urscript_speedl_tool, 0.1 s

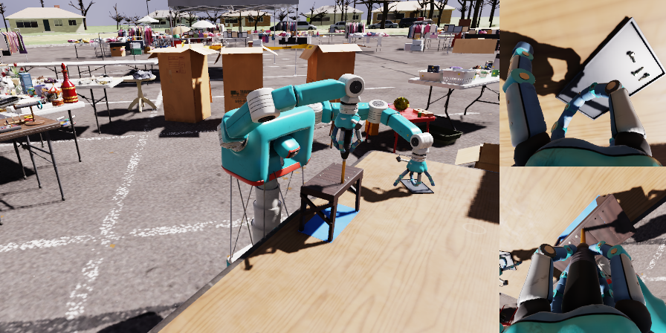R 321 401 1131, 0 100 1, -81 0 58, 28, tips 0 -21 122, 21 0 123, 0 21 122, -20 0 122. L 739 700 1441, 0 100 0, 4 0 100, 0, tips 0 5 111, 84 0 117, 0 -6 111, -85 0 117. Base. Camera 722, -1 38 93, 100 2 0

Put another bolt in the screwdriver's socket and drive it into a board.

speedl(in_tool([0.000, -0.002, -0.030, 0.00, 0.00, 0.00]), a=5) # right
rq_move(230) # right
set_thumb([0.000, 0.000, 0.000]) # right
set_index([0.000, 0.000, 0.000]) # right
set_middle([0.000, 0.000, 0.000]) # right
set_ring([0.000, 0.000, 0.000]) # right
speedl(in_tool([0.034, -0.008, -0.069, 0.06, 0.07, 0.35]), a=5) # left
rq_move(255) # left
set_thumb([0.000, 0.000, 0.000]) # left
set_index([0.000, 0.000, 0.000]) # left
set_middle([0.000, 0.000, 0.000]) # left
set_ring([0.000, 0.000, 0.000]) # left
set_base([0.000, 0.000, 0.00])
